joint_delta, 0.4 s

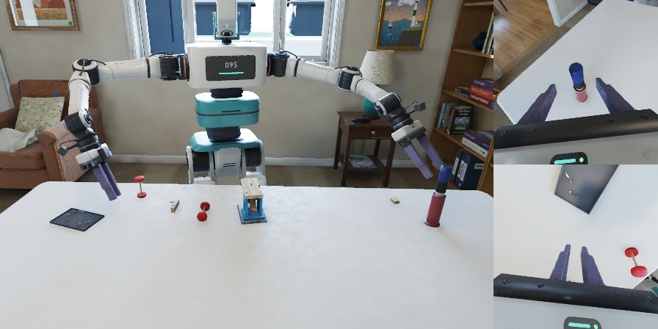R joints 100 83 -122 87 -66 55 98, 444 -467 94, 22 31 -92, -95 27 -14, 24. L joints 76 54 -80 62 -130 51 -131, 700 552 187, 62 35 -71, 48 -88 -1, 89. Torso joints 383. Base. Camera 1511 -280 642, -89 22 -40, 24 97 0

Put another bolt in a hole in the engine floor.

R481442491340460581801503 B500500500
